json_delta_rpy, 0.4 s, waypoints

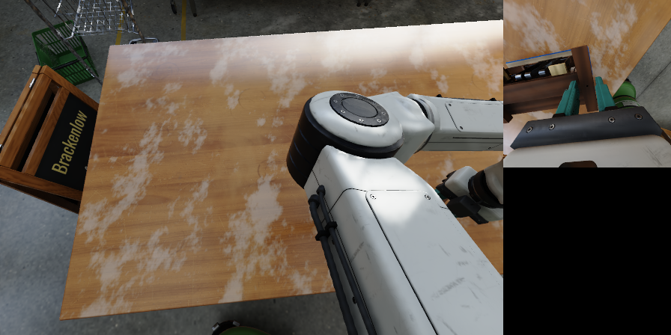R 747 -137 185, 0 0 -100, -50 -86 0, 32. Base. Head 20 68. Camera 496 214 707, 35 13 -93, 34 -94 0

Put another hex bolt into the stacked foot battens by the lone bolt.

{"arm": {"position": {"x": -1.3, "y": 0.0, "z": 54.9}, "rotation": {"roll": -0.5, "pitch": -0.1, "yaw": 0.3}}, "base": {"forward": 0.0, "left": 0.1, "turn_left": 0.0}}
